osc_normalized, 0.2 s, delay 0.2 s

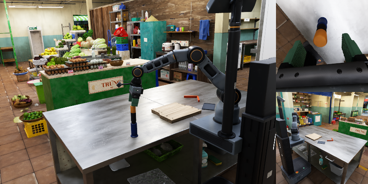R 386 465 986, 7 19 -98, 93 -36 0, 80. Base. Camera -700 1111 1415, 81 -51 -28, -54 -84 -4

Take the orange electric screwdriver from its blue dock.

[-0.001, 0.021, -0.153, 0.000, 0.000, 0.000, -0.01, 0.000, 0.000, 0.000]
